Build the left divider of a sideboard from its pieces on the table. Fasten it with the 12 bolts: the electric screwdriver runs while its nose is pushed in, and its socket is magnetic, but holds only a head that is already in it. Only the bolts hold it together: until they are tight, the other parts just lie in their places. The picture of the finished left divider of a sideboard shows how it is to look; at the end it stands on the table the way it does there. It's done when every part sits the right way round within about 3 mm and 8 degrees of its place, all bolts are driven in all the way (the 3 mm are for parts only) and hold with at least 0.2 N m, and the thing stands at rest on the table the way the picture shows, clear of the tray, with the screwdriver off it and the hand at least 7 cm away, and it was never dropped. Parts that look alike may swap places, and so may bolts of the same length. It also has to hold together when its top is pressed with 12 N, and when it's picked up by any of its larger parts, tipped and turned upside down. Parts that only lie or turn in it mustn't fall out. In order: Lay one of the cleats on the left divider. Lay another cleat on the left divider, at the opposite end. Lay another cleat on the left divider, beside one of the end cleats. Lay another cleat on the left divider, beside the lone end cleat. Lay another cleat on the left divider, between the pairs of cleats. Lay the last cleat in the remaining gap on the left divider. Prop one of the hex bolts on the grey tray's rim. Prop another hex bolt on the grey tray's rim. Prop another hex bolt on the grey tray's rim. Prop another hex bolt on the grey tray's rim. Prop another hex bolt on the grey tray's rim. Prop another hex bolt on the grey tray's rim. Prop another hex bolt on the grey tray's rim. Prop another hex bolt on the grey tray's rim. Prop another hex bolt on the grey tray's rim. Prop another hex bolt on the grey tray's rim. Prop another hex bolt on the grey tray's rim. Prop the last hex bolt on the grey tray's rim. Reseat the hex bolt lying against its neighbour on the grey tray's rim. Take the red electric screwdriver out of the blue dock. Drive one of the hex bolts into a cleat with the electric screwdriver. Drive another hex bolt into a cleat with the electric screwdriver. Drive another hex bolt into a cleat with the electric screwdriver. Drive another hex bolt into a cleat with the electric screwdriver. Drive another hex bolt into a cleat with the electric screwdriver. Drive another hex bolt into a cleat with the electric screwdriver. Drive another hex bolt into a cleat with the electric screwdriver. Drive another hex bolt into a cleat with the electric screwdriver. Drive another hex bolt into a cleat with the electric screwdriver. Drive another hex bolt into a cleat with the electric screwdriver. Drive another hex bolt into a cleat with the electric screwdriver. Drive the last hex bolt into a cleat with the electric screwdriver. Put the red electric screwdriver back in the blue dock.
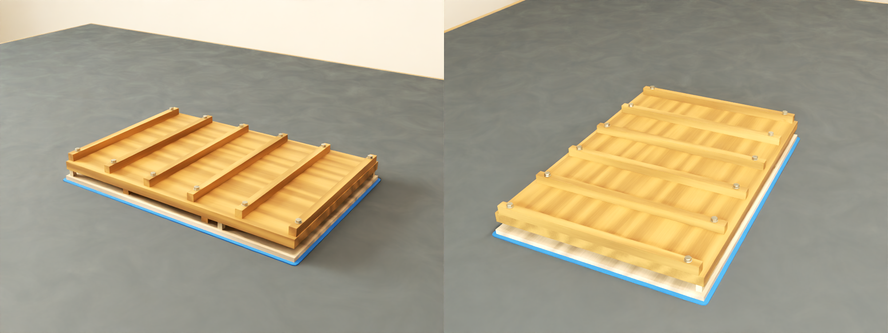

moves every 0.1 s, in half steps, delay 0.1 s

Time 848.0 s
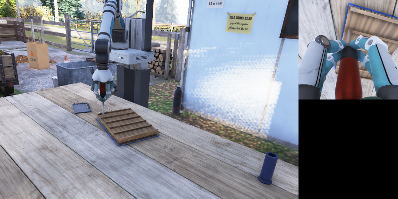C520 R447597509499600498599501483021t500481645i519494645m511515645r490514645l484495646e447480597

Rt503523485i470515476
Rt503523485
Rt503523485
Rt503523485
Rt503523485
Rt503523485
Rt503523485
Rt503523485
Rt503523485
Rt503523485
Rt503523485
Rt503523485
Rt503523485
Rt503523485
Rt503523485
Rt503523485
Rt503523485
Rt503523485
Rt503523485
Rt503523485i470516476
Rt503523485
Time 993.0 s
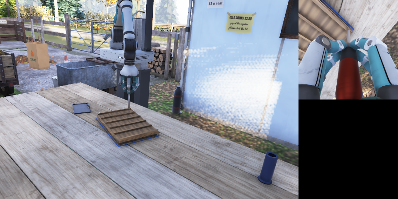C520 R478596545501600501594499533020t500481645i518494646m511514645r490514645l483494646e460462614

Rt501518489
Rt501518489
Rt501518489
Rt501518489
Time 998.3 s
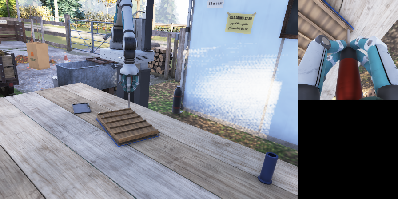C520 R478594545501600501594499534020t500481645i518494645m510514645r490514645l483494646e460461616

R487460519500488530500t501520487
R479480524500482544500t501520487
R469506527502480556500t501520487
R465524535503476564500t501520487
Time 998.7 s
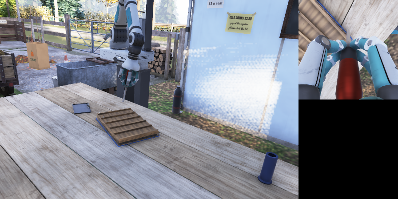C520 R474588549476597500587522544020t500481645i518494645m510514645r490514645l483494646e463458620

R464532542500472568500t501520487
R462540549498468568500t501520487m486481485
R456546557496462569500t501520487
R443552562497458566500t501520487
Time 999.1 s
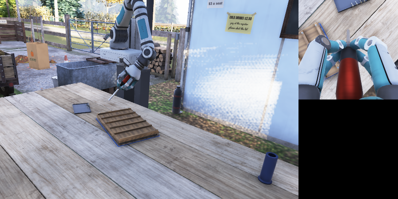C520 R464596558433574490555558559020t500481645i518494645m510514645r489513645l483494646e475465616

R435556562499460559500t501520487
R443560549502468544500t501520487
R458564531504478530500t501520487
R477562519505486520500t501520487l529506480
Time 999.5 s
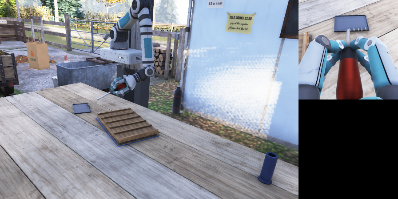C520 R452606567416546471516571568020t500481645i518494645m510515645r489513645l483494646e488480610

R492550513506490511500t501520487r517476479
R497526510t501520487
Rt501520487
Rt501520487
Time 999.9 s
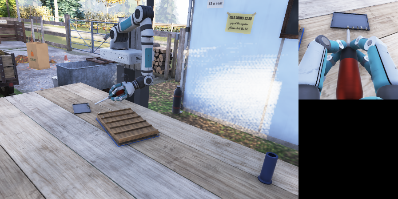C520 R449617570414539466503570571020t500481645i518494645m510515645r489513645l483494646e493492605

Rt501520487m487480485
Rt501520487l529507480
Rt501520487
Rt501520487
Rt501520487
Rt501520487
Rt501520487
Rt501520487
Rt501520487
Rt501520487
Rt501520487m487480485
Rt501520487
Rt501520487
Rt501520487
Rt501520487
Rt501520487
Rt501520487r517476479
Rt501520487
Rt501520487l528507480
Rt501520487i471511477
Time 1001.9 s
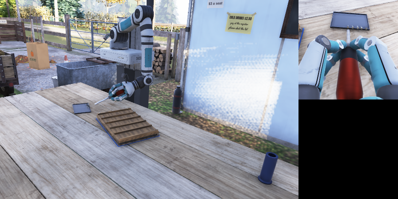C520 R449616570414539466503570571020t500481645i518494645m510514645r489514645l483494646e493492605

Rt501520487m488480485
Rt501520487
Rt501520487
Rt501520487m487480485
Rt501520487l529507480
Rt501520487
Rt501520487
Rt501520487
Rt501520487
Rt501520487
Rt501520487
Rt501520487
Rt501520487
Rt501520487
R497498499t501520487
R488502496t501520487m488480485
R477506493t501520487
R477504493t501520487
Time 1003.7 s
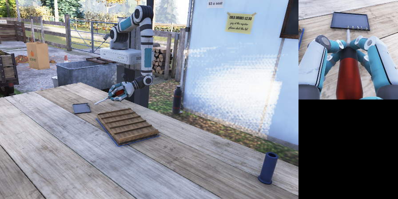C520 R448617569414539466503570571020t500481645i518494645m510514645r490514645l483494646e492492605

R484502497t501520487
R493500498t501520487r518476479
R495500498t501520487
R494500500t501520487
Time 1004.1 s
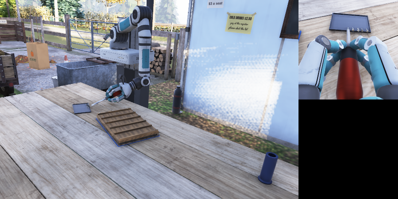C520 R445618568414539466503570571020t500481645i518494645m511514645r490514645l483494646e490493603

hold
R496498501
Rl528507480
hold
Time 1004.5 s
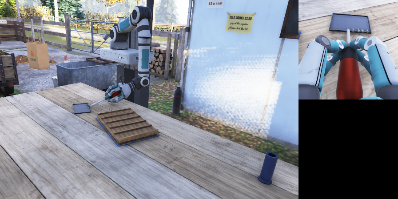C520 R444618568414539466503570571020t500481645i518494645m511514645r490514645l483494646e489493602

Rt501520487i471512477
Rt501520487
Rt501520487
Rt501520487
Rt501520487
Rt501520487
Rt501520487
Rt501520487
Rt501520487
R498500501t501520487
R496502499t501520487
R494502500t501520487
R496502499t501520487
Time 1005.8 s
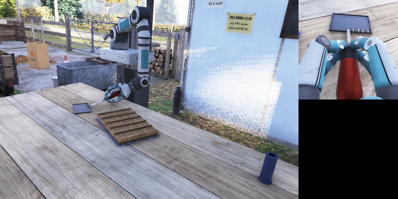C520 R443619567414539466503570571020t500481645i518494645m511514645r490514645l483494646e489494602

R496502499t501520487r517476478
R496502499t501520487
R496500499t501520487
R496500499t501520487
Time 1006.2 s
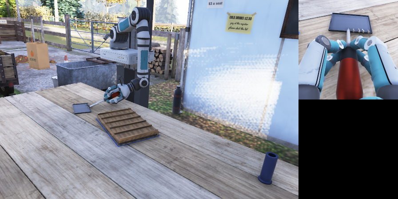C520 R442620567414539466503570571020t500481645i518494645m511514645r490514645l483494646e489495601

R496502499t501520487l529507480
R494502500t501520487
R494502502t501520487
R494502500t501520487m487479485
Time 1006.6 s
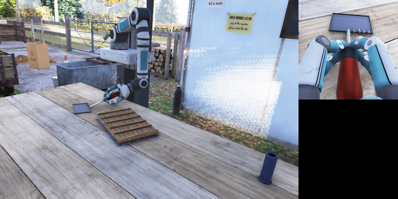C520 R442620566414539466503570571020t500481645i518494645m511514645r490514645l483494646e488495600

Rt501520487
Rt501520487
Rt501520487
Rt501520487
Rt501520487
Rt501520487
Rt501520487
Rt501520487i471513477
Rt501520487
Rt501520487
Rt501520487i471512477
R499498503t501520487
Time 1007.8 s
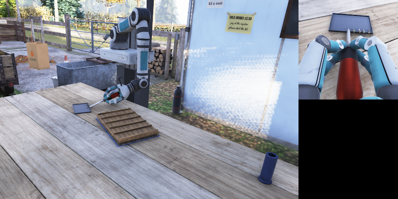C520 R442620566414538466503570571020t500481645i518494645m511514645r490514645l483494646e488496600

R504494505t501520487
R506492506t501520487
R508490506t501520487
R508492504t501520487
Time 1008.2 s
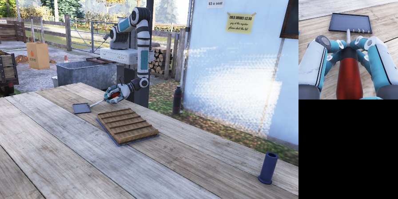C520 R443620567414539466503570571020t500481645i518494645m511514645r490514645l483494646e489495601

Rt501520487
Rt501520487
Rt501520487
Rt501520487
Rt501520487
Rt501520487
Rt501520487
Rt501520487
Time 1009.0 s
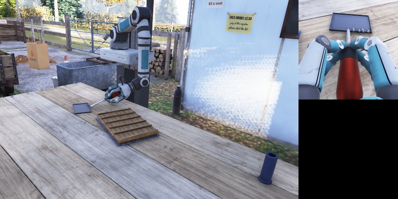C520 R444619567414539466503570571020t500481645i518494645m511514645r490514645l483494646e489494602

Rt501520487
Rt501520487
Rt501520487
R496498501t501520487
R494500500t501520487r518476478
R494502500t501520487
R494502500t501520488
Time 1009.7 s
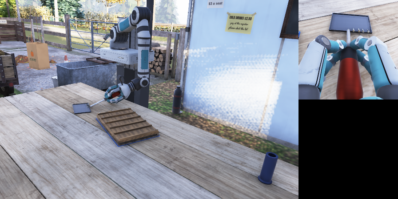C520 R443619567414539466503570571020t500481645i518494645m511514645r490514645l483494646e489494601

R494500500l528507480
R494500500t501520487
R494502500
R494502500t501520488i472512478m487480485
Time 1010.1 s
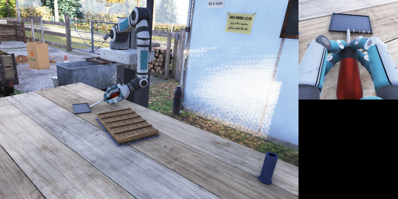C520 R442620567414539466503570571020t500481645i518494645m511514645r490514645l483494646e488495600

Rt501520488
hold
Rt501520488
Rt501520488
Rt501520488r517476479
Rt501519488l528507481
Rt501519488
Rt501519488l527506481
Rt501519488
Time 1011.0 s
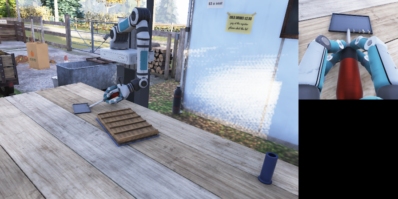C520 R442620566414538466503570571020t500481645i518494645m511514645r490514645l483494646e488495600

Rt501519488
Rt501519488
Rt501519488
Rt501520488
R492502501t501520488
Rt501519488
R491504499t501519488l527507481
R491504499t501519488
R491504499t501519488
